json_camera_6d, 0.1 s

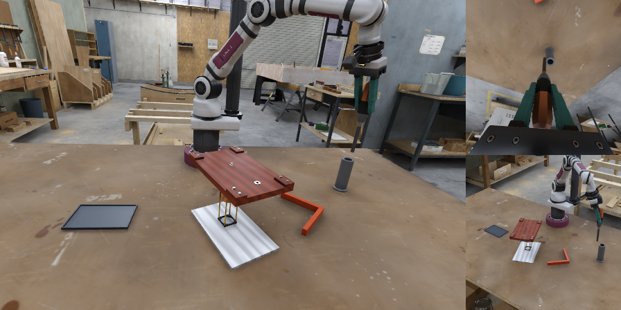R 381 -139 704, 23 82 53, -50 -37 78, 29. Camera 407, 7 -92 -38
{"arm": {"position": [0.381, -0.139, 0.704], "rotation": [-0.831, 0.449, -0.327, -0.505, -0.365, 0.782], "gripper": 0.029}}

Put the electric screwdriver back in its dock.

{"arm": {"position": [0.391, -0.120, 0.745], "rotation": [-0.791, 0.478, -0.383, -0.573, -0.356, 0.739], "gripper": 0.000}}
